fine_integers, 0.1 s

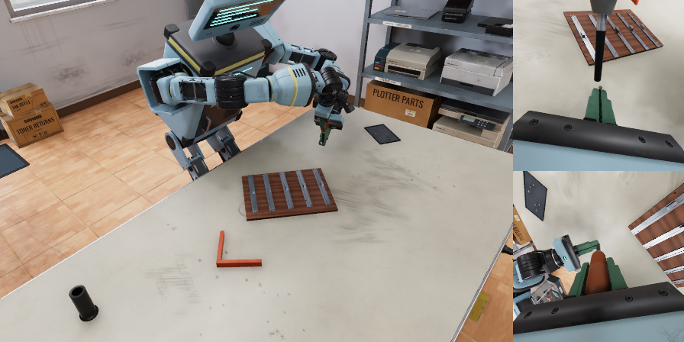R 518 91 204, -26 36 -90, 22 -88 -42, 31. L 469 162 60, 19 -74 -65, -97 -25 0, 2. Base. Camera 1162 -928 851, -57 58 -59, 74 67 -5
51817,9144,20419,-26894,-3865,2901,3054,46865,16153,5967,19525,-15056,8966,181,0,0,0

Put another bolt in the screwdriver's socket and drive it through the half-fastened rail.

51717,9152,20318,-26881,-3864,2905,0,46853,16151,5976,19525,-15057,8968,0,1,3,0
